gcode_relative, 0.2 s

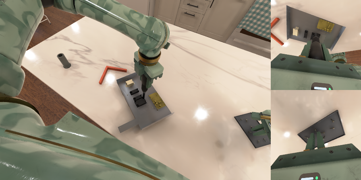R 503 -380 27, 3 -8 -100, 92 39 0, 9. L 409 136 190, -1 1 -100, -52 -85 0, 34. Base. Head 28 58. Camera 127 32 599, 47 25 -85, 47 -88 0

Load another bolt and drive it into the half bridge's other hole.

T1 G91 G1 X0.0 Y0.0 Z0.0 A0.0 B0.0 C0.0 S9.7
T2 G91 G1 X-0.2 Y-0.4 Z-1.4 A0.0 B0.0 C0.0 S24.6
